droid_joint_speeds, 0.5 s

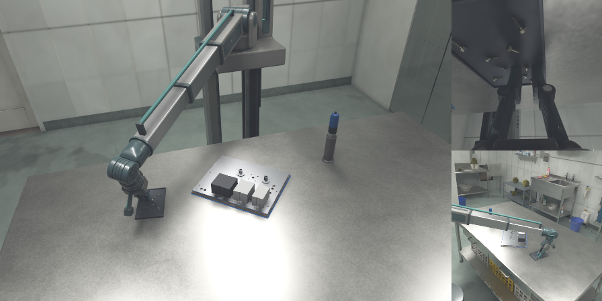R joints 37 79 265 264 -9 -105 -19, 726 -547 22, -45 14 -88, -30 -95 0, 12. Torso joints 690. Base. Camera 1682 -464 831, -80 19 -57, 25 97 -4

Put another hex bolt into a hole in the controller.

[0.00, 0.00, 0.000, 0.000, 0.00, 0.00, 0.00, 0.93, 0.000, 0.000, 0.000, 0.000]
